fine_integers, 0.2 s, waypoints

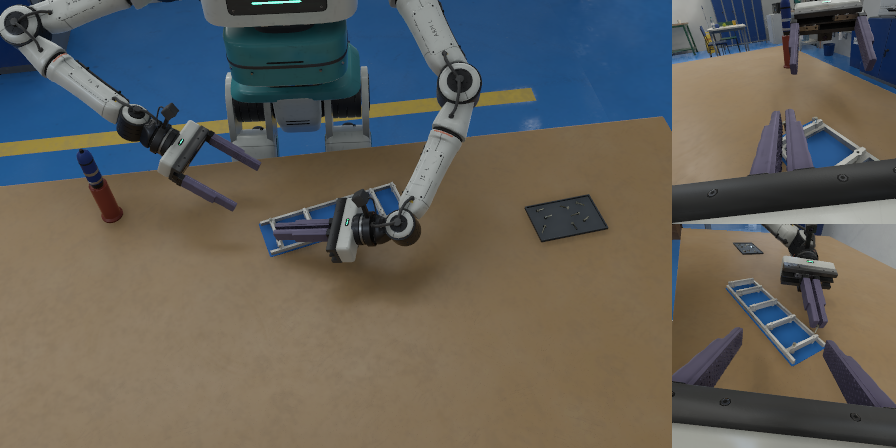R 391 -93 853, 33 84 -42, 93 -36 0, 109. L 493 -10 816, -20 -95 -24, -98 19 4, 6. Base. Camera 1350 150 1920, -62 -3 -78, 1 100 -5
39096,-9269,85325,-18452,-12613,-11727,10933,49345,-1024,81645,12443,-14609,9180,604,0,0,0

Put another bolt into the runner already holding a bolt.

39090,-9265,85321,-18451,-12610,-11715,10933,49222,-1052,80952,12452,-14644,9178,4,-5,-18,-5
